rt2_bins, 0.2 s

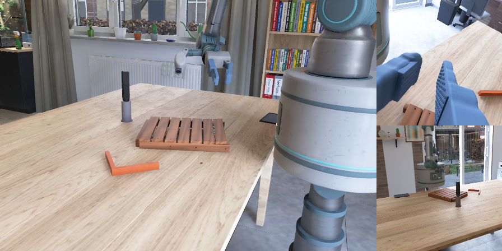R 373 -2 230, -46 80 -38, 87 50 0, 22. Base. Camera 66 954 405, 37 -87 -32, -92 -40 3

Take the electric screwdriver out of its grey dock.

0 128 127 128 128 128 128 193 128 99 128
